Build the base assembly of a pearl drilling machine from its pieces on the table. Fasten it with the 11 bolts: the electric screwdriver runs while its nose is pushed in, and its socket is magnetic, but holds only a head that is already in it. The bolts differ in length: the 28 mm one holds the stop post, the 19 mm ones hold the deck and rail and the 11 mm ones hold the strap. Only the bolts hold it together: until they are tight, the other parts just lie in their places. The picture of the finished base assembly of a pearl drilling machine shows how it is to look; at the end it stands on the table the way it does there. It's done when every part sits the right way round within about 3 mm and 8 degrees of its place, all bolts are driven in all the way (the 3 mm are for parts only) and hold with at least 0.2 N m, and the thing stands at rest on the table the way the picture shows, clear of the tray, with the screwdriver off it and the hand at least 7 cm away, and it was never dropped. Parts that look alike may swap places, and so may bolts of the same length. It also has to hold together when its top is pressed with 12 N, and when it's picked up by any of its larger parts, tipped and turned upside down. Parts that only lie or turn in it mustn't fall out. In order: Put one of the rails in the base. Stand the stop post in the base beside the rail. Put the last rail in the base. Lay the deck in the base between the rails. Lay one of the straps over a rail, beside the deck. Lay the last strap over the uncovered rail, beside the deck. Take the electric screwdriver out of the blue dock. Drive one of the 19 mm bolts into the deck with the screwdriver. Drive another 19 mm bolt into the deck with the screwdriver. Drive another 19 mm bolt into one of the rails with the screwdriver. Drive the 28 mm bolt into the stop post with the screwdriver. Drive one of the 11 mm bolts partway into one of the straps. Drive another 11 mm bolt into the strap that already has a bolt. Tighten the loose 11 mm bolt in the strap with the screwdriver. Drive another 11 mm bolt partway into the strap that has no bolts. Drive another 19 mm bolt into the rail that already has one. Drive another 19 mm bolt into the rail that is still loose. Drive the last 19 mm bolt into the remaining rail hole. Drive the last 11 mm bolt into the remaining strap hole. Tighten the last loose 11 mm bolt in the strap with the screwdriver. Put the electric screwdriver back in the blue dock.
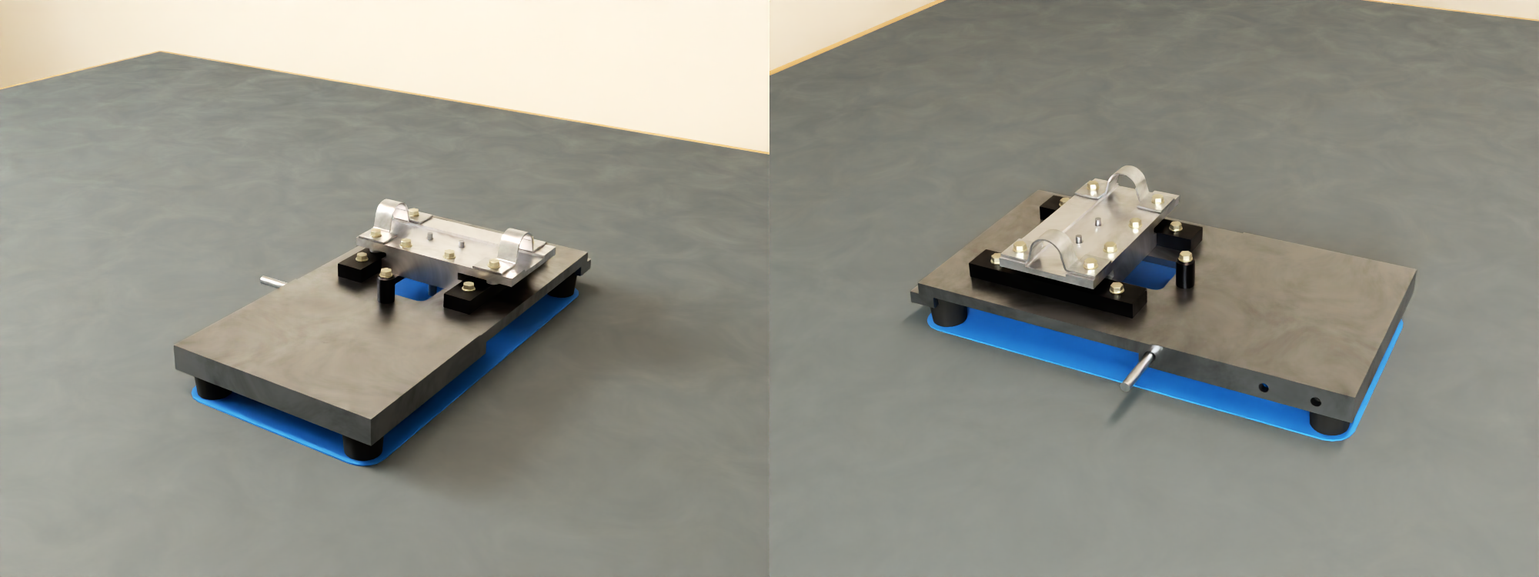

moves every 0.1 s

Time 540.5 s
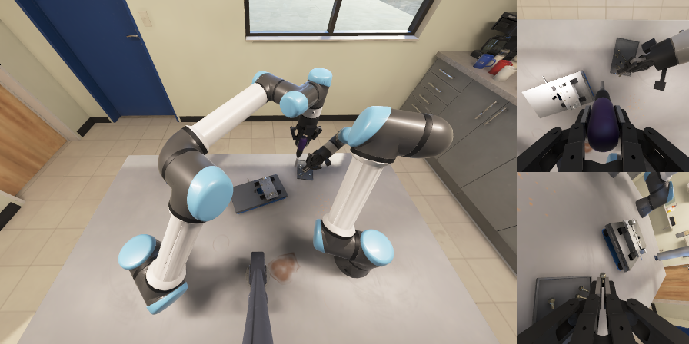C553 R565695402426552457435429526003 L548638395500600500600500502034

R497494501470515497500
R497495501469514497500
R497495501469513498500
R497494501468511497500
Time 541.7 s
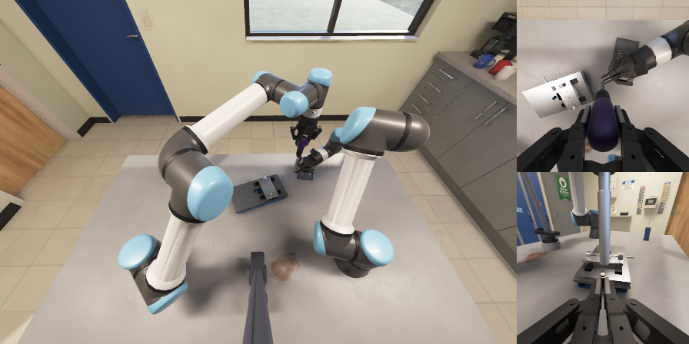C553 R549689395415513450449501586003 L548638395500600500600500502034

hold
hold
hold
R500500500
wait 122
L500499500500497500500
R500497501 L500500500500485500500
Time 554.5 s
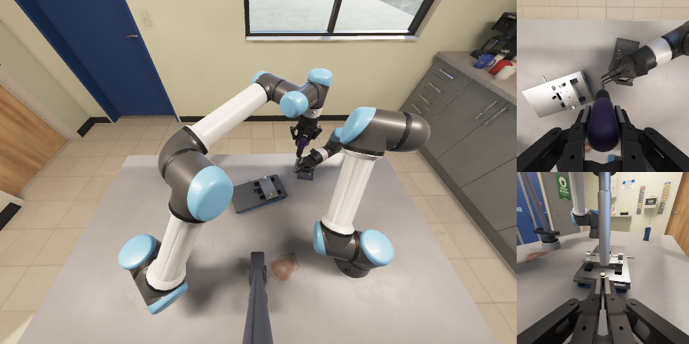C553 R549689395415514450449500586003 L548638395500600500600500503034

R500495502 L499501500500473500500
R500495502 L499501500500468500500
R501495501 L500500500500471500500
R501496500 L500501500500483500500
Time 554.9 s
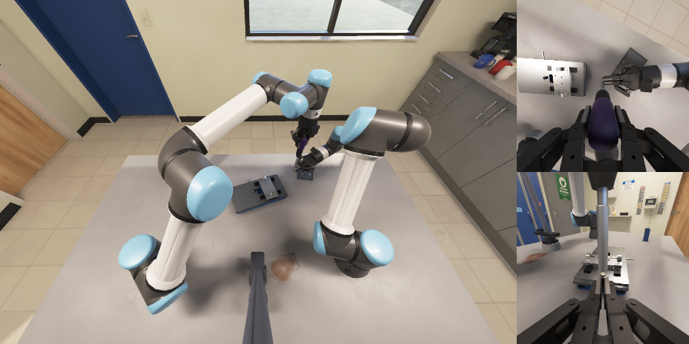C553 R549687396415514450449500586003 L547638395499600500589500546034

R500498500
R500499500 L500500500
R500498500
R500498500
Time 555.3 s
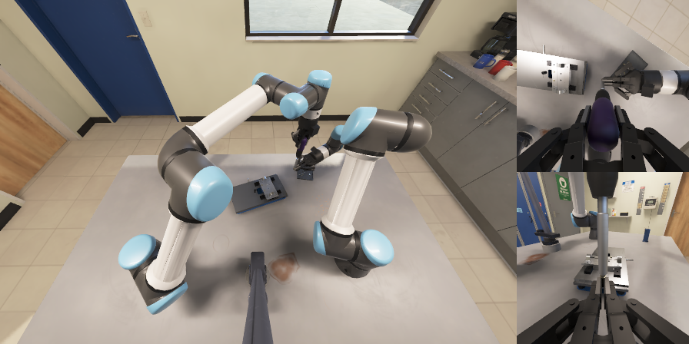C553 R549686396415514450449500586003 L547639395499600500587500549034

R500498500
R500499501
L500499500500499500500
R499500500 L500500499500496500500
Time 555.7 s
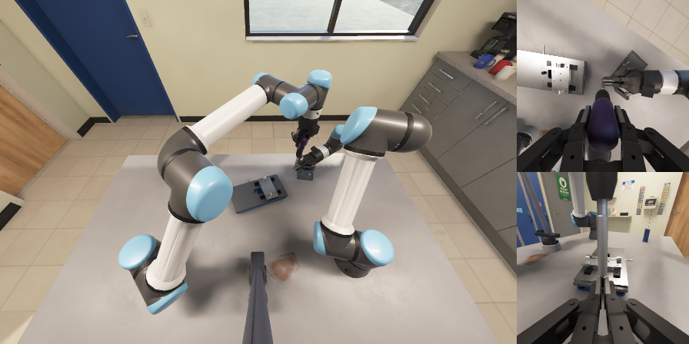C553 R549685396415514450449500586003 L547639395500600501587500549034

L500500499500496500500
R500499499 L500500500499500500500
R500499498 L500500500499504500500
R501499498 L500500500500507500500
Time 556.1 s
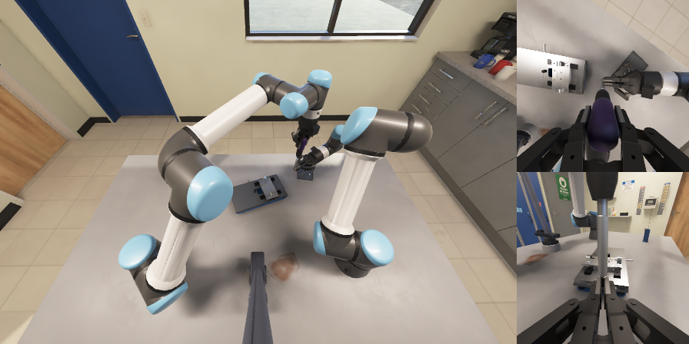C553 R549685396415514450449500586003 L547639395499600500587501550034

R502499500 L500500500500506500500
R502500501 L500500501500500500500
R501500502 L499498500500495500500
L499498500500492500500
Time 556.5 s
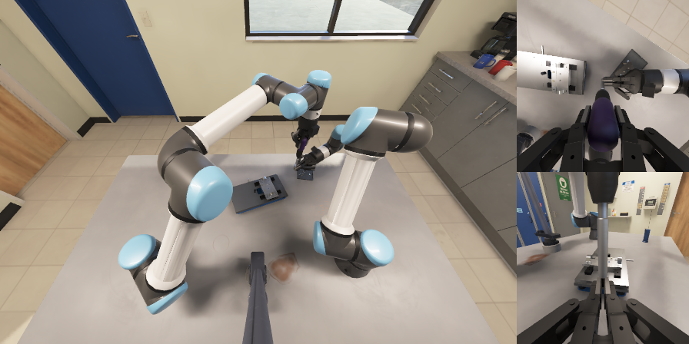C553 R550685396415514450449500586003 L548639395500600500587500549034

R499500501 L499498500500493501500
R499500500 L500499500500500501500
R500499499 L500499499500507501500
L500499500500512500500
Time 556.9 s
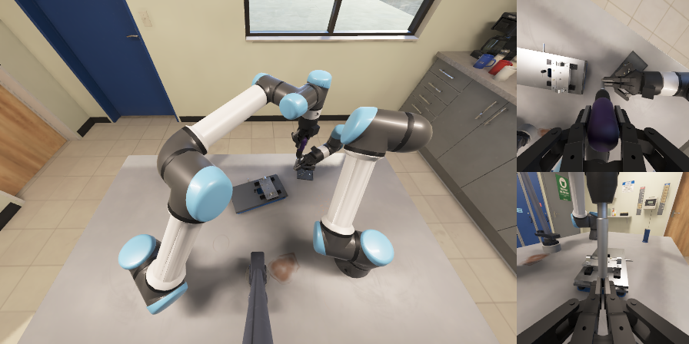C553 R550685396415514450449500586003 L547639395500600501587500549034

R500498500 L500500500500511500500
L500500500500500500500
L500500500500490501500
R500499500499500500500 L500500500500487500500
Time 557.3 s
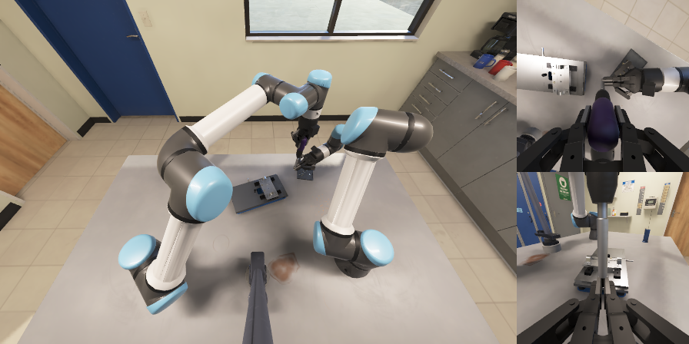C553 R550684396415514450449500586003 L548639395500600500588500548034

L500500500500490500500
L500500500500499500500
R500500500 L500501500500507500500
hold
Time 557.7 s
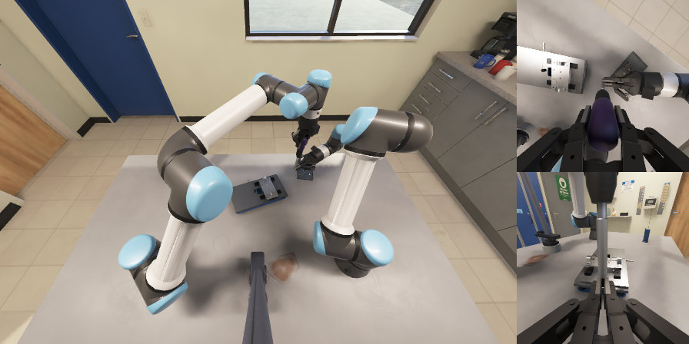C553 R550684396415514450449501586003 L547639395500600500586500551034

hold
hold
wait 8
R500500500500500500514
R500500500500500500512
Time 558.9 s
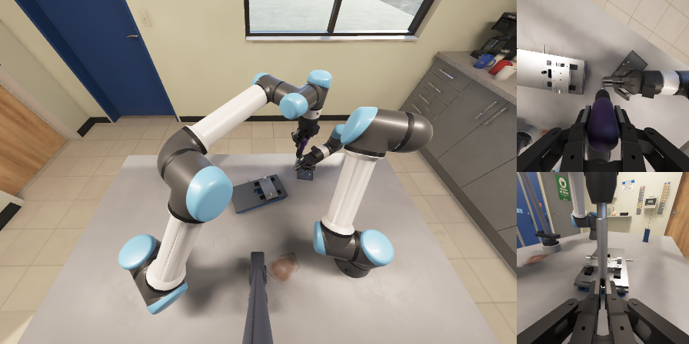C553 R550685396415514450449501586018 L547639395500600500587500550034

hold
hold
hold
hold
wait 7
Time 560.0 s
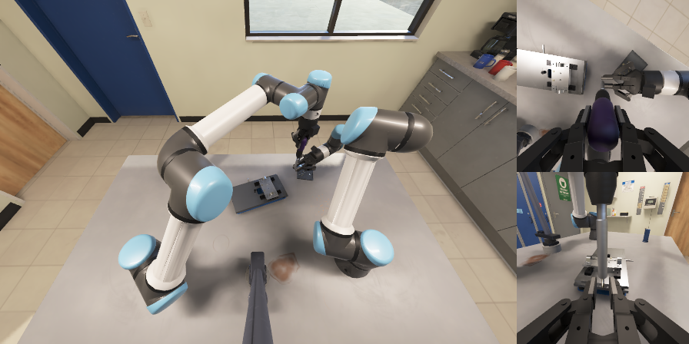C553 R550685396415514450449501586018 L547639395500600500587500550034

hold
hold
hold
hold
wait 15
